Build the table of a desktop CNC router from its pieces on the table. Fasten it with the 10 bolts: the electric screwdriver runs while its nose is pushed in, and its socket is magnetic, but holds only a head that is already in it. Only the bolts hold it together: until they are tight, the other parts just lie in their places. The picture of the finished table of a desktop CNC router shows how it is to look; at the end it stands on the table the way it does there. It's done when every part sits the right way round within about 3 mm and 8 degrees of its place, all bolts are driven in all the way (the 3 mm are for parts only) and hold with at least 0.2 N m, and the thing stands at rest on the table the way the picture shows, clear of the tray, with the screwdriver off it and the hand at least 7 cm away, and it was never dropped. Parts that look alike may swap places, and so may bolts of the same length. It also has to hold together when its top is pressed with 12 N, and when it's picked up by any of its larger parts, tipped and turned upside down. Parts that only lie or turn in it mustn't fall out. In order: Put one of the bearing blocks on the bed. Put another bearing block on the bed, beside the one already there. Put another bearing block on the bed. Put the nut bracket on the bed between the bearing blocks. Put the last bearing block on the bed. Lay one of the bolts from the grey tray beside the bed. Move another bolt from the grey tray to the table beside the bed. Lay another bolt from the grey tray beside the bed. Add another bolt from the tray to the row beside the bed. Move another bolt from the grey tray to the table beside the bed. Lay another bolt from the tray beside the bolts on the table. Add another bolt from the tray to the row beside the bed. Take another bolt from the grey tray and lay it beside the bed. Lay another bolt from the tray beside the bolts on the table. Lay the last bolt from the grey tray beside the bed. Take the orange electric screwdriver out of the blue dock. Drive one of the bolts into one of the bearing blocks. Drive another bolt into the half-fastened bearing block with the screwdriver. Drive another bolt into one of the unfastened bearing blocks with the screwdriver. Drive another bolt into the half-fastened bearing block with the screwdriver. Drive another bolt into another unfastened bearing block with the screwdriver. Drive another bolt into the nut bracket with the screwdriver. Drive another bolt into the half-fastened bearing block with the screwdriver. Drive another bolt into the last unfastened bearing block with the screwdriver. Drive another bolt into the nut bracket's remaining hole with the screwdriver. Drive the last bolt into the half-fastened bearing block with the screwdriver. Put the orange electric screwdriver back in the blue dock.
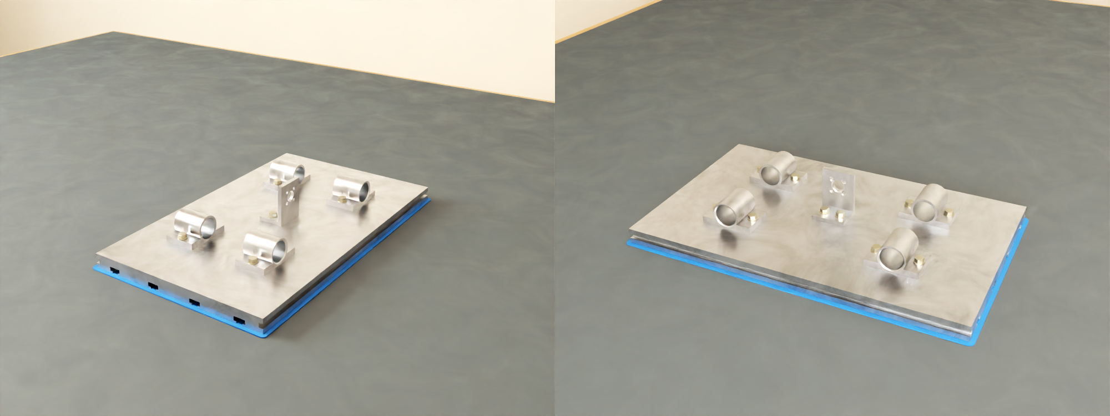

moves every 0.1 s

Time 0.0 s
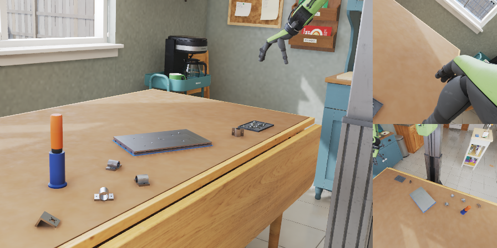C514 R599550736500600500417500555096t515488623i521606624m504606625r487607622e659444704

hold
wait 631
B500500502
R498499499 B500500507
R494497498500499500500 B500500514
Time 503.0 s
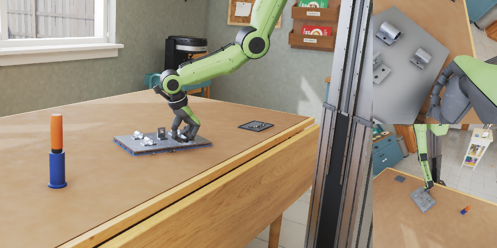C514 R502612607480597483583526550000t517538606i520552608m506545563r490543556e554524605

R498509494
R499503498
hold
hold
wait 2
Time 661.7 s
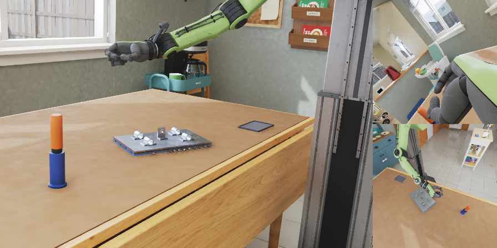C514 R451539574486527405401494513001t518535606i518559608m506543574r490540566e543503652

B565500500
B566500500
B565500500
B561500501
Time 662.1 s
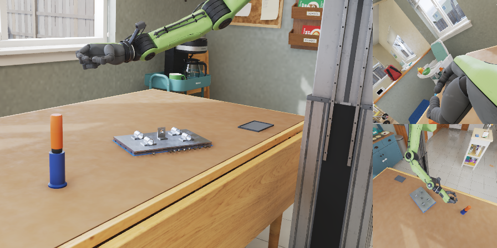C514 R435540551486527405401494513001t518535606i518559608m506543574r490540566e527503629

B556500501
B548500500
B539500500
B527500500
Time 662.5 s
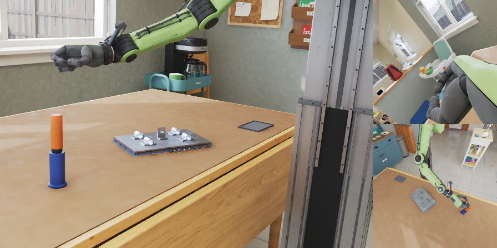C514 R424540534486528405401494513001t518535606i518559608m506543574r490540566e515503612

B515500500
hold
hold
hold
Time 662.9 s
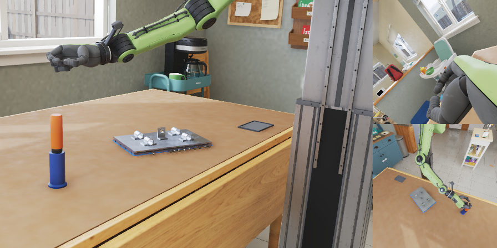C514 R423539533486527405401494513001t518535606i518559608m506543574r490540566e513503608

hold
hold
hold
hold
